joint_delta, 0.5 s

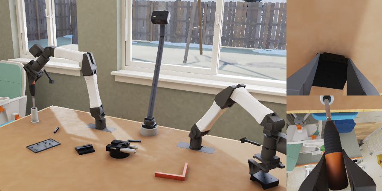R joints -75 9 72 54 90 0, 170 -721 255, 17 -68 -72, 97 25 0, 36. L joints -61 35 79 68 90 -11, 232 625 33, -2 -3 -100, -77 64 0, 62. Camera 1555 667 728, -87 -40 -28, -42 91 2

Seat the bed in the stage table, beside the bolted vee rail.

R500500500500500500490 L500496505496500491479
